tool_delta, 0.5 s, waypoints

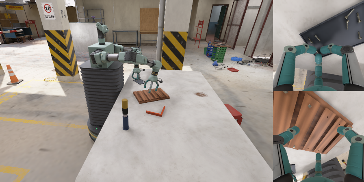R 131 621 1209, -20 98 -7, -93 -22 -29, 109, tips 0 -63 146, 54 31 147, -54 31 147. L 0 685 1609, 0 100 0, 62 0 -78, 12, tips 0 14 133, 12 -7 133, -12 -7 133. Base. Camera 702, 0 47 88, 100 0 0

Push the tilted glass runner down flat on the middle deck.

R528489509500500499501t500500500i500500500m500500500 L500500500t500500500i500500499m500500500 B500500500
